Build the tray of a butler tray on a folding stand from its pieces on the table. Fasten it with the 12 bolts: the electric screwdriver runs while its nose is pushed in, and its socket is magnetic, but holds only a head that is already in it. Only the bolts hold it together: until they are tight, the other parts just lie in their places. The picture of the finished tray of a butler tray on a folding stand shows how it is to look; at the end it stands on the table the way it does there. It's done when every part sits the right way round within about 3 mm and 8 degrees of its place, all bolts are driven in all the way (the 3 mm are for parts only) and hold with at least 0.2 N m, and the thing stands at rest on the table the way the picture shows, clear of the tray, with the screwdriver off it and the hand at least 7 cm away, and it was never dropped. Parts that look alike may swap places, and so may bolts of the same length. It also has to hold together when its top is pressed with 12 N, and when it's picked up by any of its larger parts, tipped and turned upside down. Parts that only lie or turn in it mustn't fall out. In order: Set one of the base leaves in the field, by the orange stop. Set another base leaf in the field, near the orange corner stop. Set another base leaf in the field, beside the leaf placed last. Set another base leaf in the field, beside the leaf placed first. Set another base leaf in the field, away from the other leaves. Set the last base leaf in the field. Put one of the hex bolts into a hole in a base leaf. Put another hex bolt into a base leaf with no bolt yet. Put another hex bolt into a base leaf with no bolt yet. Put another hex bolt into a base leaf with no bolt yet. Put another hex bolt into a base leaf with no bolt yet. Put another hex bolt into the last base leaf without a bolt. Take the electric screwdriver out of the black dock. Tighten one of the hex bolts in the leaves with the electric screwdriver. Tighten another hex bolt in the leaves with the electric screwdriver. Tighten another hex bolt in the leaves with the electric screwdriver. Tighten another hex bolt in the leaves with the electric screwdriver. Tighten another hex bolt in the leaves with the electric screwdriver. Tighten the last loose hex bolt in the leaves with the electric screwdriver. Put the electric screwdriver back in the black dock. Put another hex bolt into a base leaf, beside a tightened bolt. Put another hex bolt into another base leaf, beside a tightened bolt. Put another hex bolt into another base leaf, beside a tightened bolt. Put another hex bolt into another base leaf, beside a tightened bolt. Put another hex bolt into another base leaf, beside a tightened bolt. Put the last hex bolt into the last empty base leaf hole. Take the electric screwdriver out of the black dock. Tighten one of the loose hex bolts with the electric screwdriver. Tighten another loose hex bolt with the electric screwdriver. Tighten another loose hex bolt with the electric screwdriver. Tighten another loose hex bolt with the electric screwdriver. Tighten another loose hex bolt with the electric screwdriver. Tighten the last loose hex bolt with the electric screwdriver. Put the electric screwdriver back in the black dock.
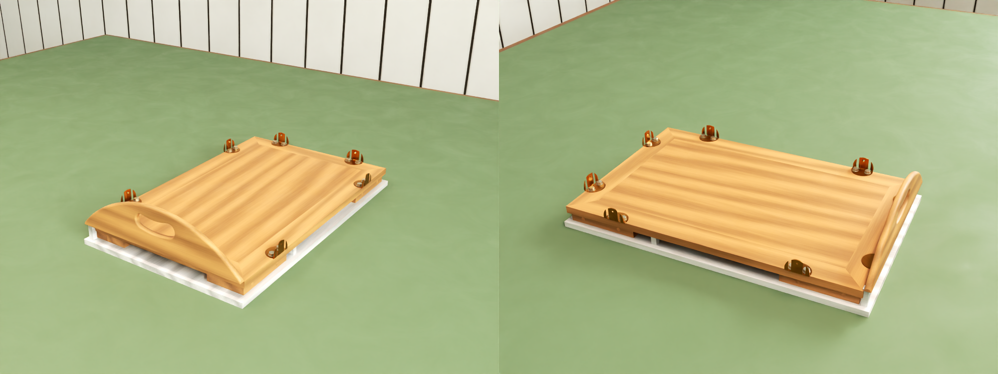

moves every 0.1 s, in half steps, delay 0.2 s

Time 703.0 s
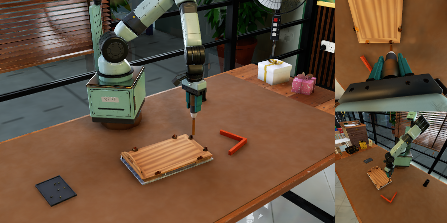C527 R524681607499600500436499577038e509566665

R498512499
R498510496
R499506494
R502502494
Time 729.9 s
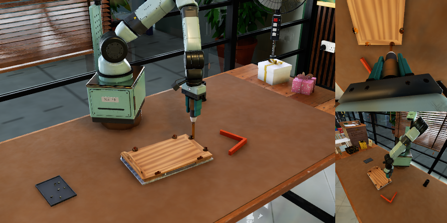C527 R523685605500600500436500577038e511569662

hold
R500498500499500502500
R503498502
R505496506
R505492506
R504488505
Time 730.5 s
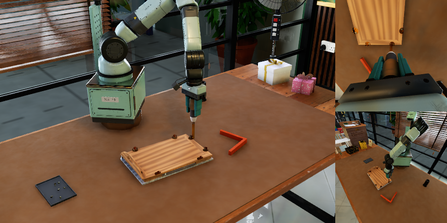C527 R524685605499600500436499577038e511569662

R500486503
R500484503
R499484504
R498486503
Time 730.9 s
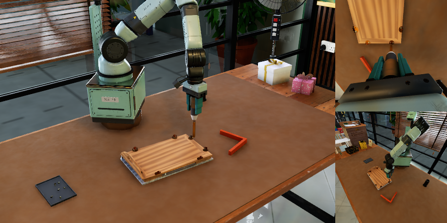C527 R524682606499600500436499577038e510567664

R496488502
R495488504
R492490504
R490494503
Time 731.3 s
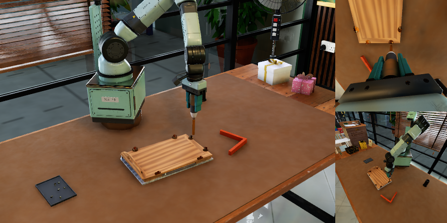C527 R524680607499600500436499577038e508566665

R489496502
R488496503
R486496502
R486498502
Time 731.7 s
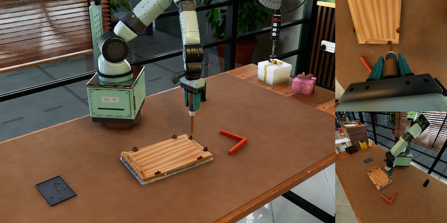C527 R522679608499600500436499576038e507565666

R488500503
R488502503
R489504502
R492508501
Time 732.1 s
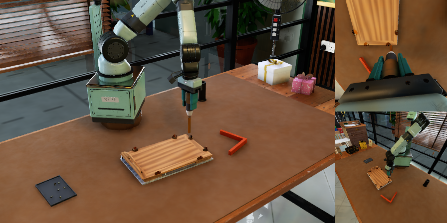C527 R519679608499600500436500577038e506563665

R494508501
R499508502
R500506500
R501504498
